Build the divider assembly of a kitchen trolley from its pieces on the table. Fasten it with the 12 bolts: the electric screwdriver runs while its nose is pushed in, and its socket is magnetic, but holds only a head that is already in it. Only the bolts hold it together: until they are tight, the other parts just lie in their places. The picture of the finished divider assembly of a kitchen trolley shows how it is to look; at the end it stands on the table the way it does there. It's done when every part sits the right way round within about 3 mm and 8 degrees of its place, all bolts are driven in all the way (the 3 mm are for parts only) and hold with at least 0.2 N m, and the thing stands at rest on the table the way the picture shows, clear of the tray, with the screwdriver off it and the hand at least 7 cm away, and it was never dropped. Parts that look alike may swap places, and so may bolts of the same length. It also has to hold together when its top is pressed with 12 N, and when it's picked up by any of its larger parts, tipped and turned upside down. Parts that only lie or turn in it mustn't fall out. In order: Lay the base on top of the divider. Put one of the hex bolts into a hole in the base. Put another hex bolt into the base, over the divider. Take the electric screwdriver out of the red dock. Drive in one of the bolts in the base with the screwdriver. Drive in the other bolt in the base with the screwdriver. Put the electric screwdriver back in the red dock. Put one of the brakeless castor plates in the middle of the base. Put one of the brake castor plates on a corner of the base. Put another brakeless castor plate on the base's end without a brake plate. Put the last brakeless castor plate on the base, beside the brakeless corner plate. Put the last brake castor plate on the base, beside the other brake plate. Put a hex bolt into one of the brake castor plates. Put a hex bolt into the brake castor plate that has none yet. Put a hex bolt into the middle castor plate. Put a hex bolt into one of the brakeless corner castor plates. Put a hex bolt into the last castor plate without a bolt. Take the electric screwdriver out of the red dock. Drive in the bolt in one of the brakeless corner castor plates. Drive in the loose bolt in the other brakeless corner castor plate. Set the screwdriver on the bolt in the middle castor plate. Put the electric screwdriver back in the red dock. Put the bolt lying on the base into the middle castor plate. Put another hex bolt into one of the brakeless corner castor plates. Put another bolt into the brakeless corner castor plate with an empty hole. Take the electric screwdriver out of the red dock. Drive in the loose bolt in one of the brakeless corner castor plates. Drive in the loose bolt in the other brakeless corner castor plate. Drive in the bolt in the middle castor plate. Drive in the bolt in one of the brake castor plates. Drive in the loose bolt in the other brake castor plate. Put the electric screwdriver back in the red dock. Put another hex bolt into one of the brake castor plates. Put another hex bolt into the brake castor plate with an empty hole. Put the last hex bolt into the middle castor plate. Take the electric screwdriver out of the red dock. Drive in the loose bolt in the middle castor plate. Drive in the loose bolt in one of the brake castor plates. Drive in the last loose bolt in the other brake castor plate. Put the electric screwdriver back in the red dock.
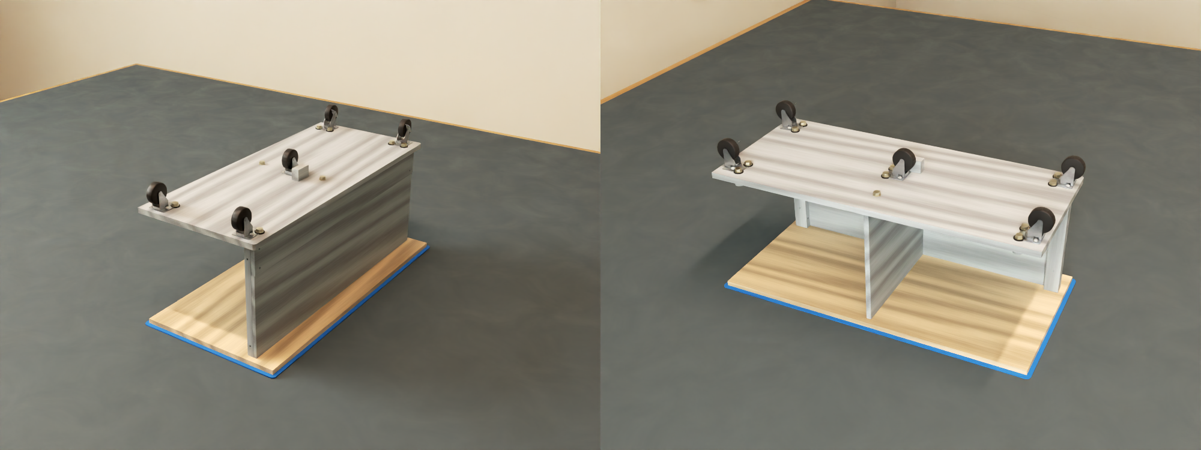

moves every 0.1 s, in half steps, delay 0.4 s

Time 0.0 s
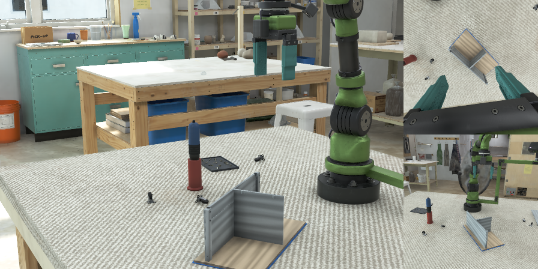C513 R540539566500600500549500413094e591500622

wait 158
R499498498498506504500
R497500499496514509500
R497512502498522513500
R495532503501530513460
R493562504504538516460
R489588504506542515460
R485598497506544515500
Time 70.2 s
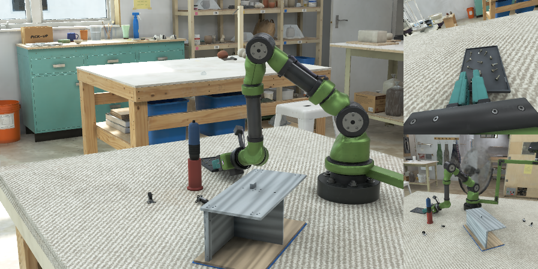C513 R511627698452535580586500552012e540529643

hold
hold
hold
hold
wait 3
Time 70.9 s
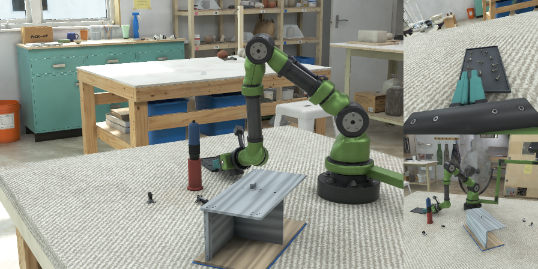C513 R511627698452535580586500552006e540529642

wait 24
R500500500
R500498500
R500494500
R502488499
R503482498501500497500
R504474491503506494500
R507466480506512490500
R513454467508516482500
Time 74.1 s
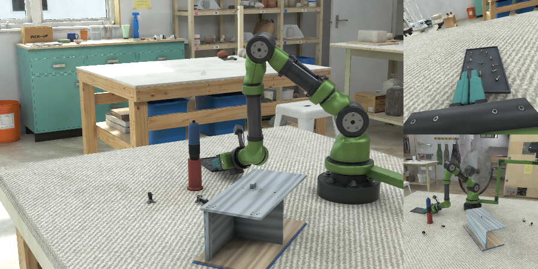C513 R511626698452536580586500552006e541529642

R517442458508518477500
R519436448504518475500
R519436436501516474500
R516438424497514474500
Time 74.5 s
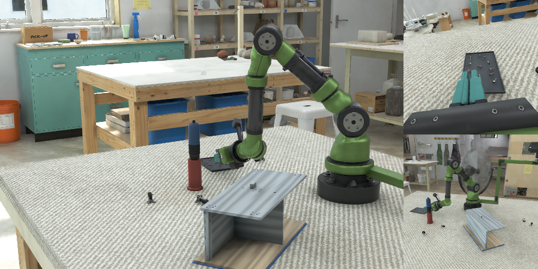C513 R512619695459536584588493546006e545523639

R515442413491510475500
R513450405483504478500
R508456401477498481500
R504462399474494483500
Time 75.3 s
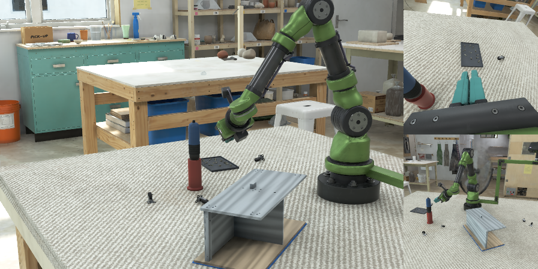C513 R518595660485556581586466539006e574504627

R500480387463484491500
R500480387466484492500
R499480385467482491500
R502482386467482491500
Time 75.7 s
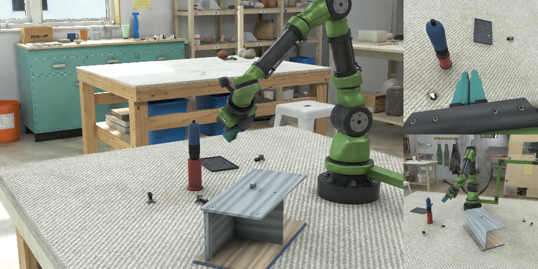C513 R519590636483576563578471556006e584501627

R505484384467482491500
R505488384469482490500
R504492387470482487500
R504500387471482486500
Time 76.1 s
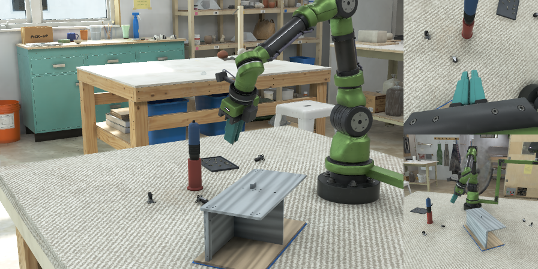C513 R519585611482590539568483571006e588500627

R504512390473482485500e449514483
R504526399477484483500
R502534416483488482500
R503538434488492484500
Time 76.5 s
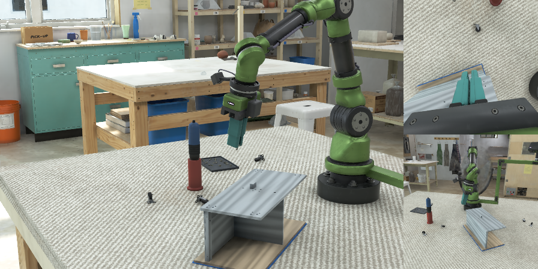C513 R520583585486598514556496583006e585501625

R504538454492494486500
R502532471494496490500
R499522482496498493500
R498512492
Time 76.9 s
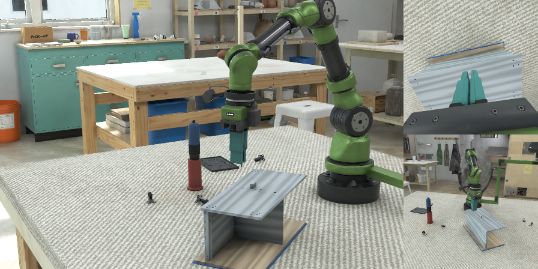C513 R521588565498600499546502589006e573505620

hold
R500500500
hold
hold
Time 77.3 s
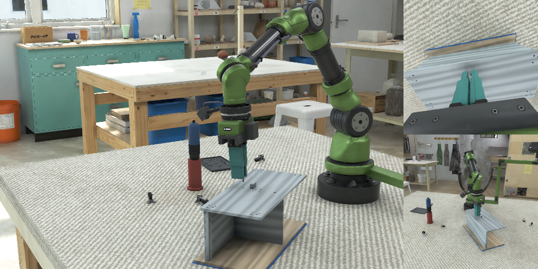C513 R521594559505600495544502590006e566509617

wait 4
R500502500
R500508500
R500512500
R500510500
R500508500
hold
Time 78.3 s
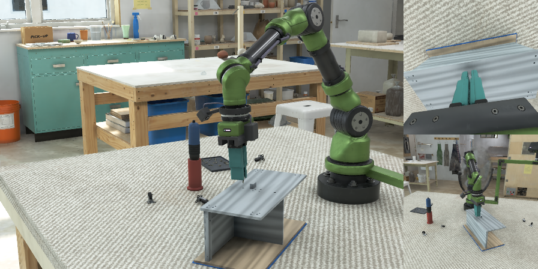C513 R521595559505600495544502590006e565510617

R501504502
hold
R500502500
hold
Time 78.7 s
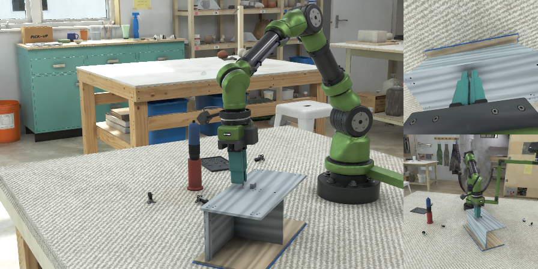C513 R521597559505600495544502590006e565510616

R500502500
R500502500
R500502500
hold
hold
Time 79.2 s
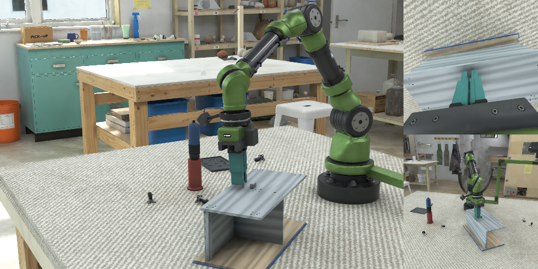C513 R521597559505600495544502590006e564510616

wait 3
R500502500
R498504501
R498504501
R498504501
R498504501
R498504501
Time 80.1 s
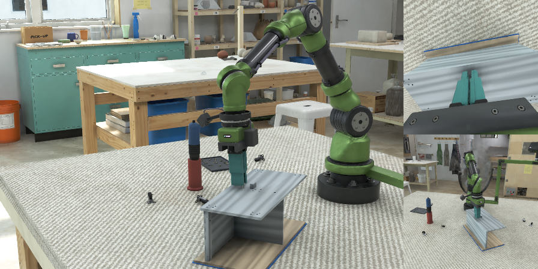C513 R521598559505600495544502590006e564510616

R500504500
hold
hold
hold
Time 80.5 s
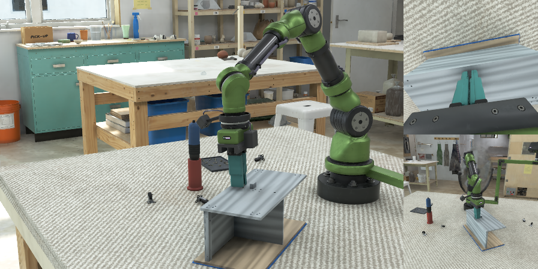C513 R521599559505600495544502590006e564511616

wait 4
R501502497
R503502498
R504502500
R503502501
R502502503
R499502503
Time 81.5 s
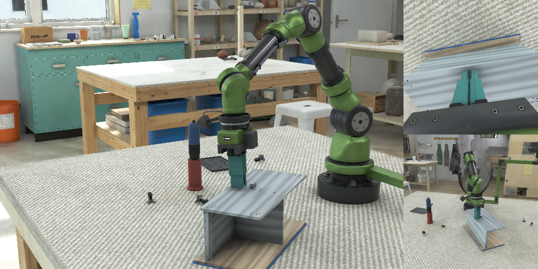C513 R521599559505600495544502590006e564511616

R497502502502500499500
R497502499
hold
R499502498
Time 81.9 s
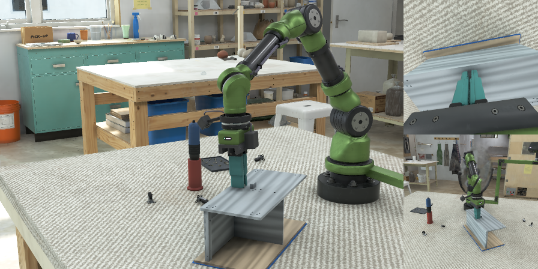C513 R521599559505600494544503590006e564510616

R501502497
R502502499
R503502501
hold
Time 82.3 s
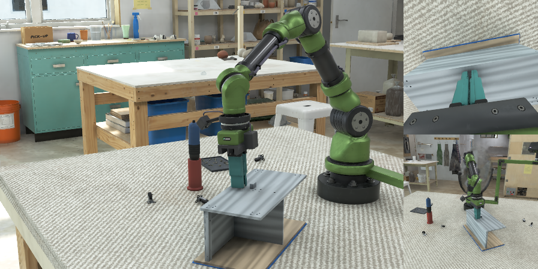C513 R521599559506600495544502590006e564511616

R501504502
hold
R500504500
hold
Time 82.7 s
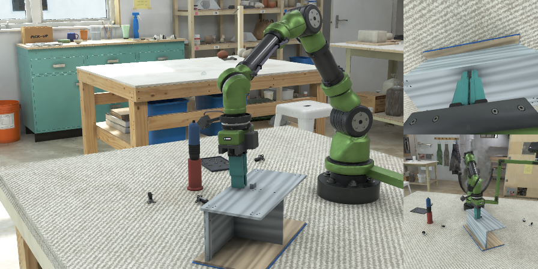C513 R521599559505600495544502590006e564511616

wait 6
R500502500
R500502500500500500514
R500502500500500500506
hold
hold
hold
